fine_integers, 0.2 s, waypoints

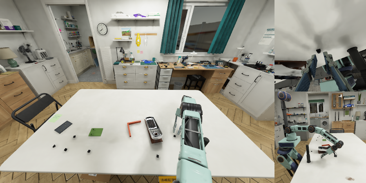R 469 -181 42, -65 37 -67, -50 -87 0, 25. Base. Head 1 33. Camera 9 136 725, 84 1 -54, 1 -100 0
46888,-18060,4226,-25972,6995,11662,2480,0,0,0,149,5744

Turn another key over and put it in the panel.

46787,-17961,4026,-25971,6994,11662,2481,-2,6,0,149,5727
